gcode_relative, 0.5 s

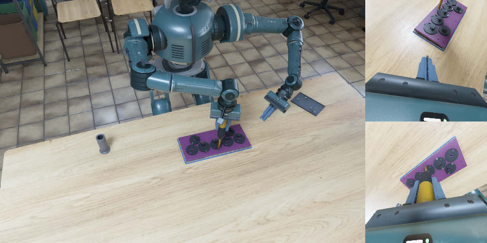R 472 17 176, -1 0 -100, -42 -91 0, 30. L 397 277 60, 25 -70 -67, -94 -35 1, 2. Base. Camera 1074 -352 1031, -61 20 -77, 31 95 1

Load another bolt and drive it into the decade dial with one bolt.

T1 G91 G1 X0.0 Y0.0 Z0.0 A0.0 B0.0 C0.0 S0.0
T2 G91 G1 X0.2 Y-1.4 Z0.2 A0.0 B-0.4 C-0.1 S0.1
